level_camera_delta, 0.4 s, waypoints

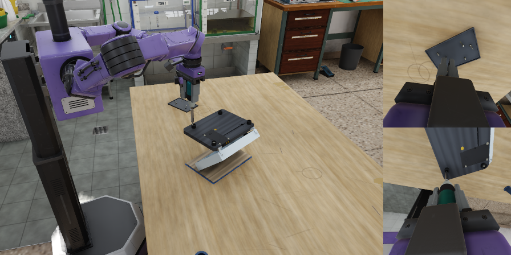R -9 518 1007, -3 100 -2, 58 0 -81, 35. L -56 757 1480, 0 100 0, -22 0 98, 6. Base. Camera 827, -1 55 84, 100 1 0

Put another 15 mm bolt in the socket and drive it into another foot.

R507499496500500500465 L500500500500500500502 B500500500
